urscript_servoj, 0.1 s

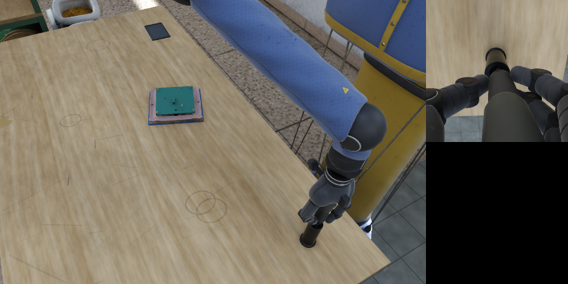R joints 85 -9 -116 106 -66 -10 29, 444 241 907, -3 0 -100, -99 10 3, 20, tips 0 -19 176, 15 25 176, -15 21 178. Torso joints 899. Base. Camera 912 481 1696, -33 -57 -75, -87 49 1
servoj([1.4823, -0.1577, -2.0332, 1.8433, -1.1447, -0.1808, 0.5045])
rq_move(222)
set_thumb([0.000, -0.019, 0.176])
set_index([0.015, 0.025, 0.176])
set_middle([-0.015, 0.021, 0.178])
set_torso([0.899])
set_base([0.000, 0.000, 0.0000])

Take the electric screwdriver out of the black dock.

servoj([1.5142, -0.1509, -1.9969, 1.8736, -1.1718, -0.1517, 0.5281])
rq_move(246)
set_thumb([0.000, 0.002, 0.166])
set_index([0.015, 0.020, 0.175])
set_middle([-0.015, 0.001, 0.171])
